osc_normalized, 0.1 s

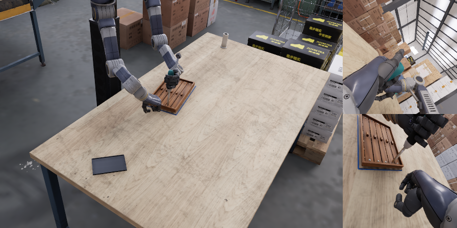R 519 -358 62, 0 0 -100, 48 88 0, 4, tips 18 33 106, 18 61 108, 6 44 75, -10 40 66, -21 39 60. L 510 -262 224, -29 -92 27, -96 27 -11, 0, tips 65 -96 78, 21 -38 82, 5 -30 69, -11 -28 64, -29 -46 75. Base. Camera 1277 -1450 1115, -40 68 -62, 83 55 7

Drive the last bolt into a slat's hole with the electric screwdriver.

[0.000, 0.000, 0.000, 0.000, 0.000, 0.000, 0.92, 0.000, 0.000, 0.000, 0.000, 0.000, 0.000, 0.000, 0.000, 0.000, 0.000, 0.000, 0.000, 0.000, 0.000, 0.000, 0.001, 0.001, -0.013, 0.000, 0.000, 0.000, 1.00, 0.000, 0.000, 0.000, 0.000, 0.000, 0.000, 0.000, 0.000, 0.000, 0.000, 0.000, 0.000, 0.000, 0.000, 0.000, 0.000, 0.000, 0.000]
